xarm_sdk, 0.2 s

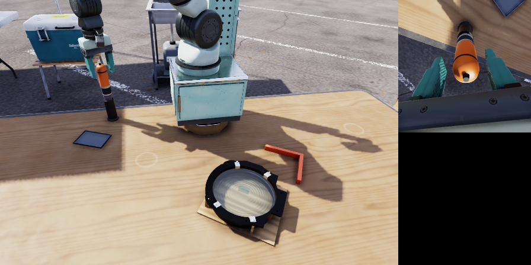R -78 -379 214, 0 0 -100, 54 -84 0, 62. Camera 814 -186 591, -77 16 -62, 18 98 2
arm.set_servo_cartesian([-78.0, -379.3, 213.9, 180.0, 0.0, 32.4])
arm.set_gripper_position(561)

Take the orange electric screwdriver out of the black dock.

arm.set_servo_cartesian([-77.6, -380.2, 191.9, 179.9, 0.0, 32.4])
